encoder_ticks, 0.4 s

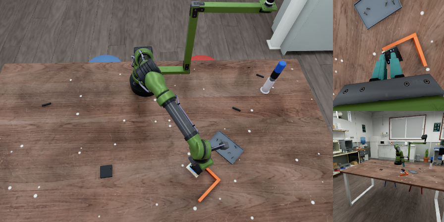R joints -4 50 32 63 -37 90 67, 476 232 118, -17 19 -97, 90 44 -7, 14. Camera 773 56 1013, -51 4 -86, 4 100 2
2003,2622,2413,2763,1629,3073,2813,14

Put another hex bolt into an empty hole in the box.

1705,2672,2305,2624,1361,3185,2849,14
